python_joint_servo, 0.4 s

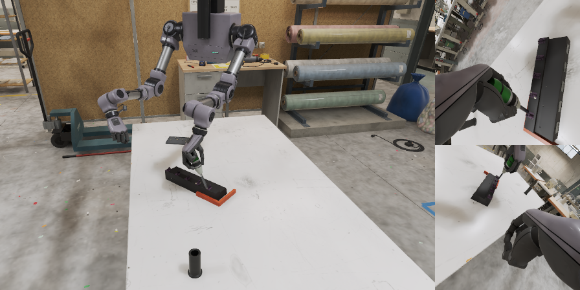R joints 28 6 73 38 -83 -60, 582 -229 144, 0 0 -100, 50 87 0, 0, tips 15 41 108, 21 50 109, 5 44 70, -11 41 62, -27 38 56. L joints 40 -6 57 4 -75 -56, 647 212 164, 1 37 -93, -58 76 30, 29, tips 15 -24 124, 22 -69 126, 5 -68 125, -12 -43 56, -28 -40 51. Torso joints 563. Base. Camera 1667 714 831, -83 -33 -45, -38 93 2
right.servo_j([0.495, 0.109, 1.277, 0.662, -1.452, -1.053])
right.gripper.move(0.000)
right.move_thumb(0.015, 0.041, 0.108)
right.move_index(0.021, 0.050, 0.109)
right.move_middle(0.005, 0.044, 0.070)
right.move_ring(-0.011, 0.041, 0.062)
right.move_little(-0.027, 0.038, 0.056)
left.servo_j([0.693, -0.106, 0.996, 0.063, -1.314, -0.981])
left.gripper.move(0.029)
left.move_thumb(0.015, -0.024, 0.124)
left.move_index(0.022, -0.069, 0.126)
left.move_middle(0.005, -0.068, 0.125)
left.move_ring(-0.012, -0.043, 0.056)
left.move_little(-0.028, -0.040, 0.051)
torso.move(0.563)
base.move(0.000, 0.000, 0.000)

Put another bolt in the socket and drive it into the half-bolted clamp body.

right.servo_j([0.495, 0.110, 1.276, 0.663, -1.451, -1.053])
right.move_thumb(0.015, 0.042, 0.108)
right.move_index(0.021, 0.049, 0.109)
right.move_little(-0.027, 0.039, 0.055)
left.servo_j([0.688, -0.121, 1.039, 0.038, -1.349, -0.973])
left.gripper.move(0.014)
left.move_thumb(0.019, -0.060, 0.110)
left.move_index(0.022, -0.050, 0.120)
left.move_middle(0.004, -0.049, 0.117)
